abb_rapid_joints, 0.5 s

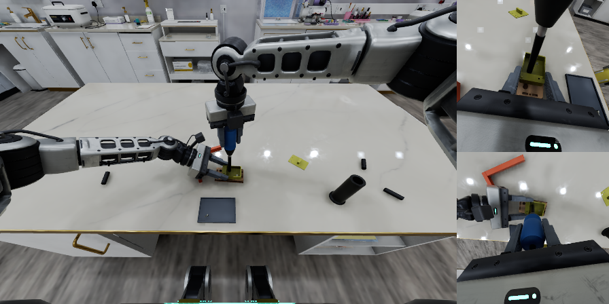R joints 101 14 -100 90 -79 83 -124, 437 -5 934, 0 0 -100, 31 -95 0, 37. L joints 70 37 -105 86 -29 35 -96, 432 12 791, -6 -87 -49, -100 7 0, 46. Torso joints 366. Base. Head 0 48. Camera 118 0 1237, 67 0 -74, 0 -100 0
T_ROB_R: MoveAbsJ [101.2,14.0,-99.9,89.6,-79.0,83.0,-124.1], vmax, fine, tool0;
T_ROB_R: g_MoveTo 37.4;
T_ROB_L: MoveAbsJ [70.4,37.2,-105.1,85.8,-28.8,35.0,-95.9], vmax, fine, tool0;
T_ROB_L: g_MoveTo 46.1;
Set_torso [365.7];
Set_base [0.0,0.0,0.0];
Set_head [0.0,48.0];

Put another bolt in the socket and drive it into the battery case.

T_ROB_R: MoveAbsJ [100.8,14.0,-100.1,89.1,-79.1,82.7,-124.5], vmax, fine, tool0;
T_ROB_R: g_MoveTo 27.4;
T_ROB_L: MoveAbsJ [69.7,37.0,-105.0,85.2,-28.9,34.8,-96.6], vmax, fine, tool0;
T_ROB_L: g_MoveTo 35.9;
Set_head [0.0,47.9];
